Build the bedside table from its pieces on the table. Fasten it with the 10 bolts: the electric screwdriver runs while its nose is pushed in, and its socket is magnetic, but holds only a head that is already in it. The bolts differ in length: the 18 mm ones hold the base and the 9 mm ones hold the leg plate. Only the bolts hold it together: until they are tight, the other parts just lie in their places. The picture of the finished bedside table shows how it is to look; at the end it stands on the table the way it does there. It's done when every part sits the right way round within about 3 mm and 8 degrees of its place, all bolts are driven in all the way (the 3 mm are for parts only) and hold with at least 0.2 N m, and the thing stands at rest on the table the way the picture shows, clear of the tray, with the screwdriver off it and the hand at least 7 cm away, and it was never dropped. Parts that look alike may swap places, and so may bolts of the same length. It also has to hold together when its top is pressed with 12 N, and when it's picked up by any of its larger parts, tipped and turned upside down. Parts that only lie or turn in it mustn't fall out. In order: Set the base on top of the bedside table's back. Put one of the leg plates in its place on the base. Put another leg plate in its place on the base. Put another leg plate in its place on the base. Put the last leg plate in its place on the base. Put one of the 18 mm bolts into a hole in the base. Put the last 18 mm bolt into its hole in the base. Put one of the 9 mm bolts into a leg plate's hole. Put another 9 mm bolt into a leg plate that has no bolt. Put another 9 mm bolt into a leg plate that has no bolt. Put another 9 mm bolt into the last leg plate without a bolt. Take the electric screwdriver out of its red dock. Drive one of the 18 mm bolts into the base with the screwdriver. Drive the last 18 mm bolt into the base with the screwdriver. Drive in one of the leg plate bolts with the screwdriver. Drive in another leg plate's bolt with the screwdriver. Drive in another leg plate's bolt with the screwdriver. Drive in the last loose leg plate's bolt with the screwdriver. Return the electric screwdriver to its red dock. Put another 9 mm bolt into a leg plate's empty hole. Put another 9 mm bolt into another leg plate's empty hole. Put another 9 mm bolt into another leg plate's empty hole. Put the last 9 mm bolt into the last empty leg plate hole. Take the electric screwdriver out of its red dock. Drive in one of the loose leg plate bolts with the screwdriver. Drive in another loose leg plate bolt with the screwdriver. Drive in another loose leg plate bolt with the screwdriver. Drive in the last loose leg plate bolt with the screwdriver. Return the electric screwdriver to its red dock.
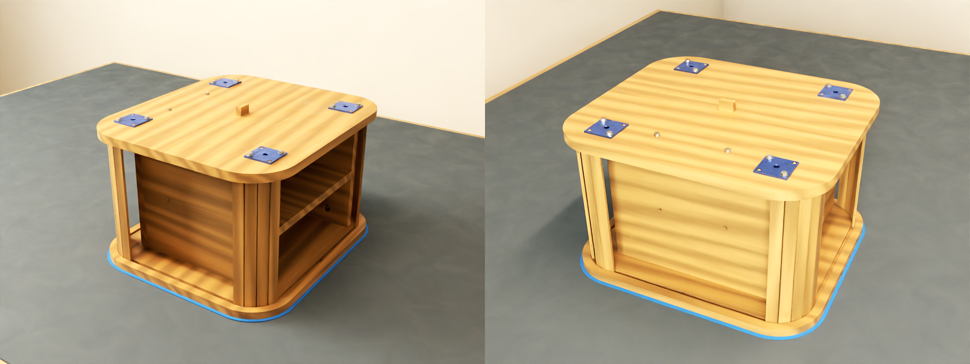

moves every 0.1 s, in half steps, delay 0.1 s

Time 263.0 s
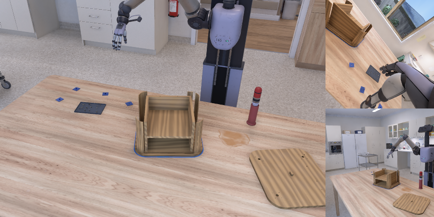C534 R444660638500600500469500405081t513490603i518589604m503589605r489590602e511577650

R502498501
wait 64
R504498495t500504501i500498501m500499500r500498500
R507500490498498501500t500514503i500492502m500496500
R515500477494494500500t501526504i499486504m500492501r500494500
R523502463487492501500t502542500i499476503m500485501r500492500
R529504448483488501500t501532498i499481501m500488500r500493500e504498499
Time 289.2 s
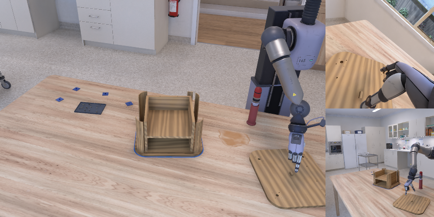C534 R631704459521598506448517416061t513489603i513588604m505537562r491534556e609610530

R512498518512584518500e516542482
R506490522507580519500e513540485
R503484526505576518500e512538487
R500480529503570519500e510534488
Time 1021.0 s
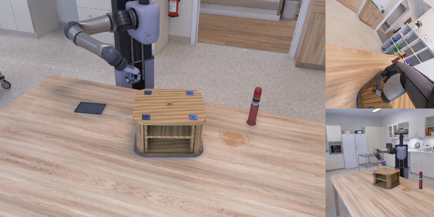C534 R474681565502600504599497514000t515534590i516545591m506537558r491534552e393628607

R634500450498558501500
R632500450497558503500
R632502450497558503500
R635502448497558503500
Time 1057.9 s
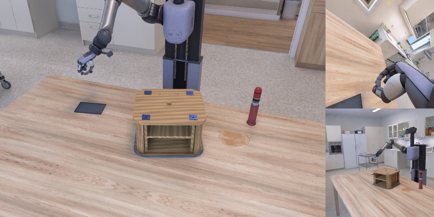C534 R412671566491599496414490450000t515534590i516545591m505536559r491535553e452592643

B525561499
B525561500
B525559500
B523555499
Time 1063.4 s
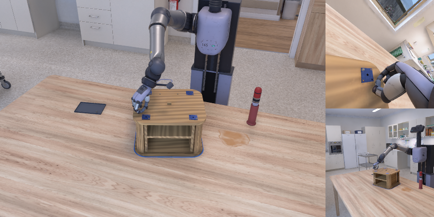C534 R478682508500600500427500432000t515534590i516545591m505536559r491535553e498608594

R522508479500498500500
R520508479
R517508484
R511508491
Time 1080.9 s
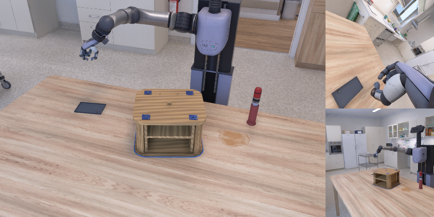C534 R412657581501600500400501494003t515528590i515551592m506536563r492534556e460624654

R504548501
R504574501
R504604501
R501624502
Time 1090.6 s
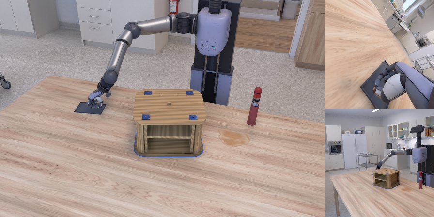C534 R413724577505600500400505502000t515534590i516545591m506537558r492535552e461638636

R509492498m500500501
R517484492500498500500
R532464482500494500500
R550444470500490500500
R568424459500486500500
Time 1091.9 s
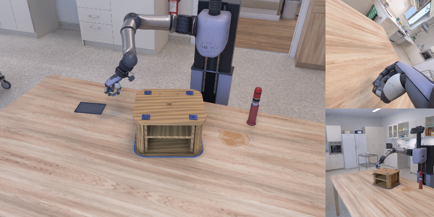C534 R446689557504600501402504481000t514534590i516545591m506537559r492535552e461626636

R605430436499480502500
R613452432500478500500
R618468427500478500500e528482429
R622484426500476500500t501501500
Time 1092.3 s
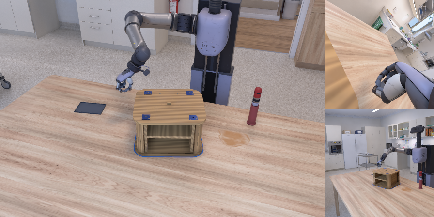C534 R461682548503600501404503471000t514534590i516545591m506537559r492535552e465621627

R625494425499476502500
R627498425499476502500
R629498426499476502500e553496415
R629498426499476502500
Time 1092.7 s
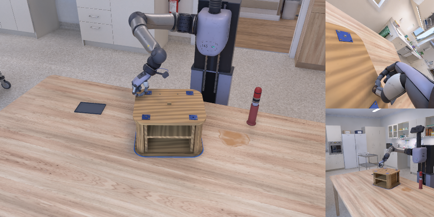C534 R480681536502600501409502459000t515534590i516545591m506537559r492535552e472620614

R627498425499476502500
R627500425498476501500e570506422
R627500425498474499500
R626500427498474499500
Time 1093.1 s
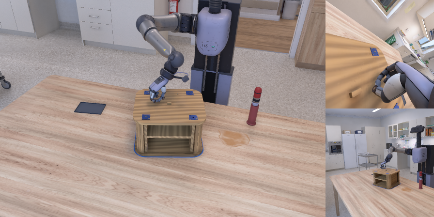C534 R500682525501600501415501447000t515534590i516545591m506537559r492535552e483620601

R626500429499476502500e585512433
R620500434499476502500
R615500439498478501500
R595498450498482501500
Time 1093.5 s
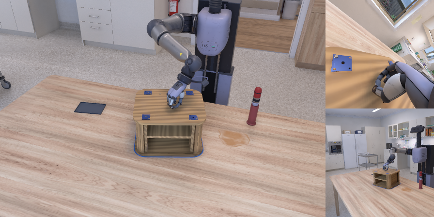C534 R519682514500600501423501436000t515534590i516545591m506537559r492535552e496622591

R571498462498486501500
R544496477
hold
R509498496
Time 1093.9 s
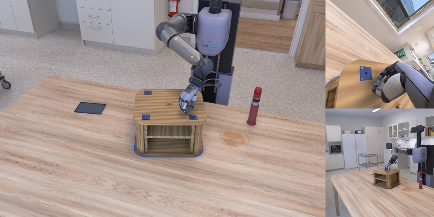C534 R528682509500600501427500432000t515534590i516545591m506537559r492535552e504622587

hold
hold
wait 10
R502498499
R505500497
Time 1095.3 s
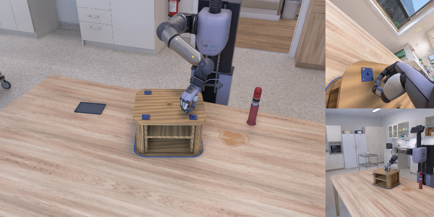C534 R528682508500600500427500432000t515534590i516545591m506537559r492535552e504623587

R509502490i500498499
R515506483
R519508478
R519510478
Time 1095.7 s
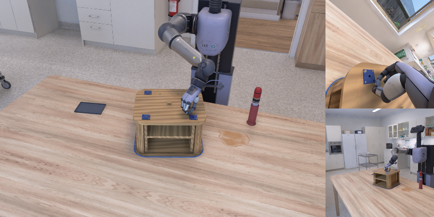C534 R529682506500600501427500432000t515534590i516545591m506537559r492535552e507624586

R516510482501498498500
R510510488e514518494
R504508495t499501499
hold
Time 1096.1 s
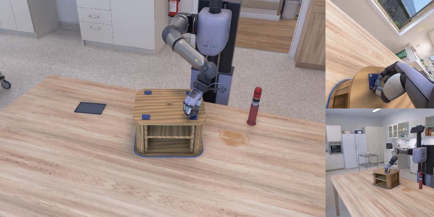C534 R531684503500600501427501431000t515534590i516545591m506537559r492535552e511626585

hold
Rt500501500
hold
hold
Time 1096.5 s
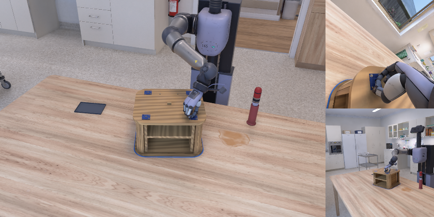C534 R531685503501600501428501431000t515534590i516545591m506537559r492535552e510627585

hold
hold
Ri500499500
Rt500500499i500499500
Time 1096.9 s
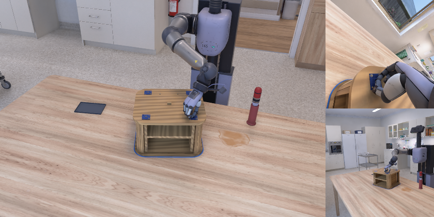C534 R531685503501600501428501431000t515534590i516545592m506537559r492535552e510627585

Rt500498500i500502500
Rt500497500i500503500
Rt500495501i499505500
Rt500495500i499506500m500500501r500499502
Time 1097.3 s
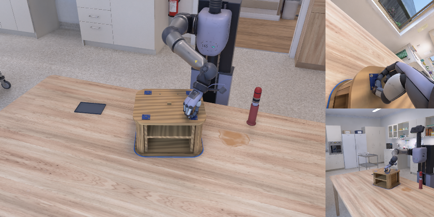C534 R531685503501600501428501431000t515531590i516547592m506537559r492535552e510627585

Rt500496500m500500502
Rt500497500m499500503r500499503
Rm499500502
Ri500501500
hold
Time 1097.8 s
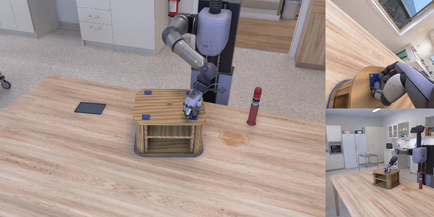C534 R531685503501600501428501431006t514526591i515552592m505537562r492534555e510627585

hold
R502496501t500499500
R502492501
R503486505503500503500t500498500i500502500
R505482512509500505500
R504482522517500507500t500498500i499503500
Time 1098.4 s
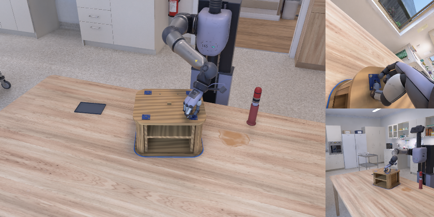C534 R531683504500600502428501431008t514525591i515554592m505537562r492534555e511626585

R502484530524500509500
R502488530524500509500
R501492525521500508500t500499500
R501496517515500506500
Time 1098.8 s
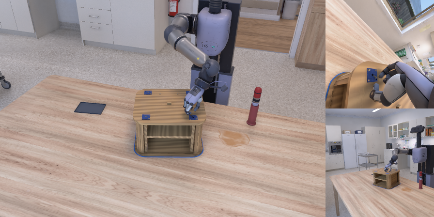C534 R531681509495599515427507432010t514524591i514556592m505537562r492534555e513624584

hold
R500498506
hold
hold
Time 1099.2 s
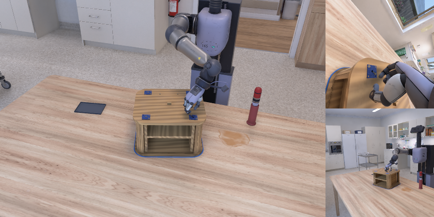C534 R531681510494598518427508432011t514523591i514556592m505537562r492534555e514624584

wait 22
R502500501500498500500
R502502501
R499506502500494500500
R499508502500494500500
R499508502500494500500
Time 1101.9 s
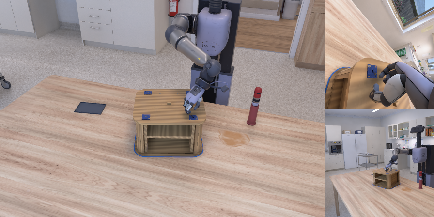C534 R531682510493598518429508430011t514523591i514556592m505537562r492534555e514625584

R500506500
R502504499499496502500
R503502497
R505500497
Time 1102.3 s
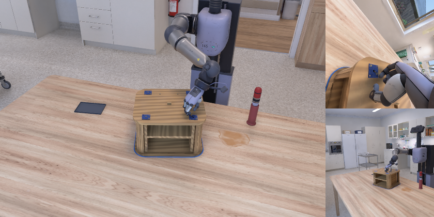C534 R531683509492598518430508429011t514523591i514556592m505537562r492534555e514625584

R507500496500500500500
hold
R507498496
R507498496
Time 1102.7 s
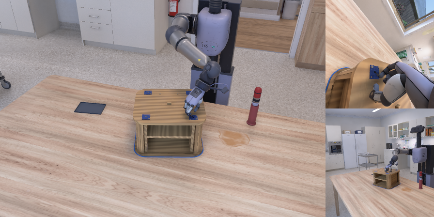C534 R532684509492598518430508429011t514523591i514556592m505537562r492534555e515625584

hold
R507498498
R505498497
R507498496
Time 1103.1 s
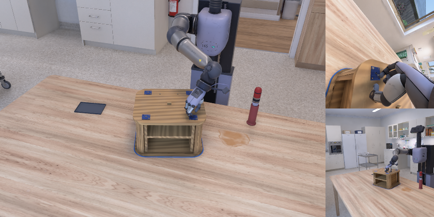C534 R532683508492598518430508429011t514523591i514556592m505537562r492534555e517626583

R507500496
R509500496
R510500494
R510500494
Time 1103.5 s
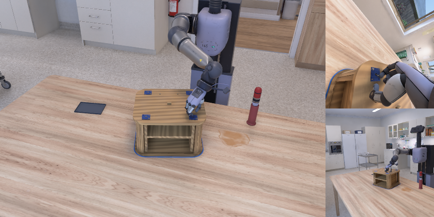C534 R533683507492598518430507429010t514523591i514555591m505537562r492534555e518626583

R510500494
R510502494i500501501
R510504494
R510504494
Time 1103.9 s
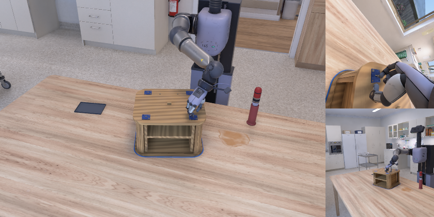C534 R534682506492598517430507429010t514523591i515555591m505537562r492534555e520626583

R507504496
R505496497
R501492502
R495488509
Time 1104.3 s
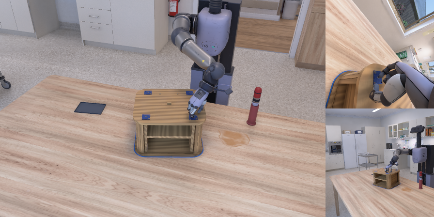C534 R535683506492598518430508429011t514523591i515556592m505537562r492534555e521627583

R489488516e469492506
R482490520
R480492521
R482494520
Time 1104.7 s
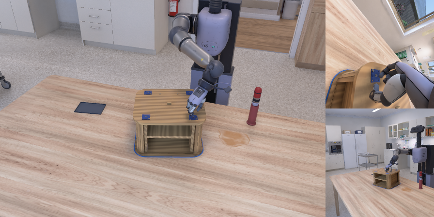C534 R533681508492598518430508429011t514523591i515556592m505537562r492534555e516625584

R487494515
hold
hold
hold
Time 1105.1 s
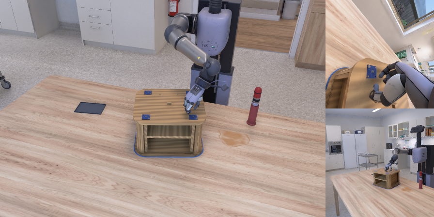C534 R531681510492598518430508429011t514523591i515556592m505537562r492534555e513624584

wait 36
R501496502
R501486502
R501468502
R503440503
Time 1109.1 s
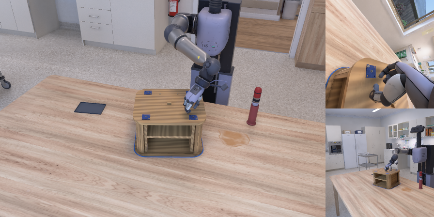C534 R531679510492598518430508429011t514523591i515556592m505537562r492534555e513623584

R503414503
R503394505e502454509
R503392505
R501408504
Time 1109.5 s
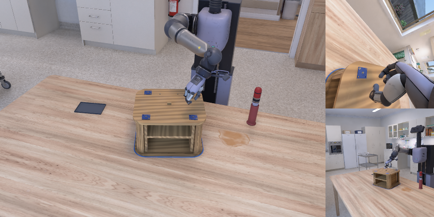C534 R531665510492598518430508429011t514523591i515556592m505537562r492534555e513617586

R501434502
R502462501
R502480501
hold
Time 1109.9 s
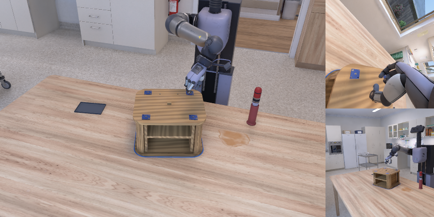C534 R531657510492598518430508429011t514523591i515556592m505537562r492534555e514613586

R501496502
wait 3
R504500501
R513500499499490502500
R532502498499474504500
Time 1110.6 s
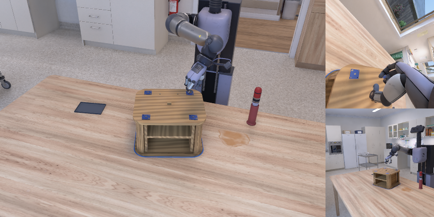C534 R531657510492598518430508429011t514523591i515556592m505537562r492534555e515613586

R559504498498448508500e496502501
R589508500499422512500
R623510507497396518500e493500502
R654510520493372525500
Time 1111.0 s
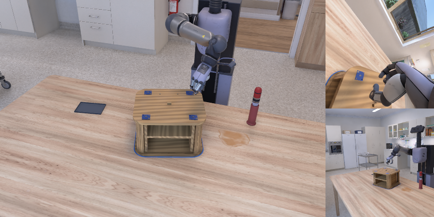C534 R540658509483598514454505412011t514523591i515556592m505537562r492534555e514613587

R679508542488352530500e491496504
R698506570482338534500e490496506
R709504600475332537500e488496505
R708500631469330537500e491494504
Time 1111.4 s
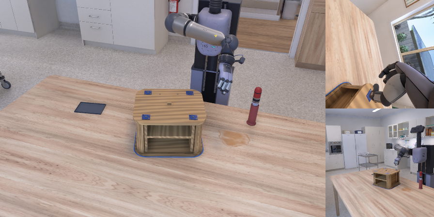C534 R567659515466593486530497405011t514523591i515556592m505537562r492534555e513612587

R697496657464334533500e491494504
R676494674461344528500e491494504
R645492678461358522500e491496504
R615492667462380516500
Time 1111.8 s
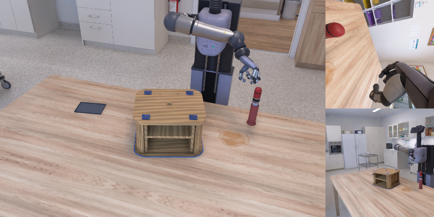C534 R598658537482580444593496464011t514523591i515556592m505537562r492534555e512610588

R582494644468404510500e493498502
R555494607478432506500
R532496565487458503500
R514498531
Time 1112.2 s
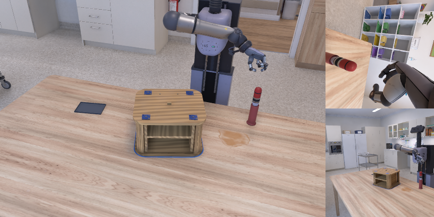C534 R611657558510569428599501515011t514523591i515556592m505537562r492534555e511610588

R505500512
hold
hold
hold
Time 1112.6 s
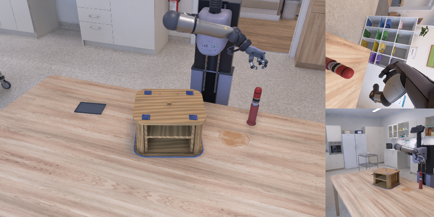C534 R613657560515568428598501521011t514523591i515556592m505537562r492534555e511610588

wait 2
R502506501
R501514502
R502534501
R504554501
R504572501
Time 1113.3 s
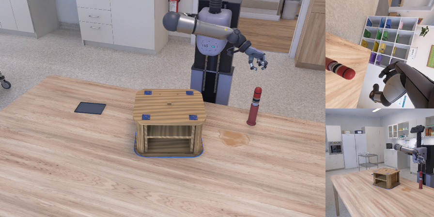C534 R613660560515568428598501521011t514523591i515556592m505537562r492534555e511613587

R503580503
R501572502
R499556502
R500534500500502500500
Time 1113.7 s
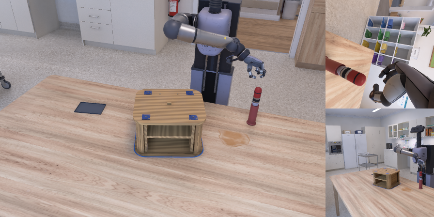C534 R613672560515568428598501521011t514523591i515556592m505537562r492534555e512622585

R500518500
hold
hold
hold
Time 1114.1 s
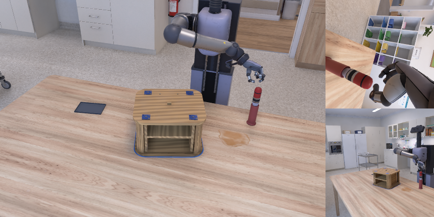C534 R613675560514568428598501520011t514523591i515556592m505537562r492534555e512624585

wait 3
Rt500497503i499503504m500499504r500500501
Rt500489511i499513512m499504520r500499511
Rt501478514i499524513m499523537r499509533
Rt500473510i501527507m499544538r498539545
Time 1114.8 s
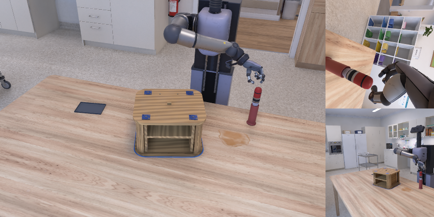C534 R613675560514568428598501520029t515513601i514572603m504538580r491532568e512624585

Rt499476503i502516501m501545525r498554535
Rt498486499m499536508r499543516
Ri502503499r500525501
Ri502501500m499509500r500511498
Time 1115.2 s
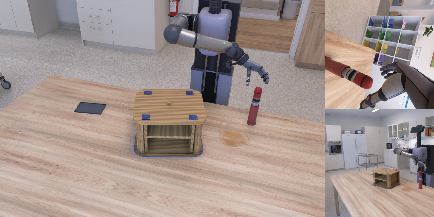C534 R613675560514568428598501520081t513490604i516588604m504587606r490583603e512624585

hold
Rr500503499
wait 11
R501502498
R502508494
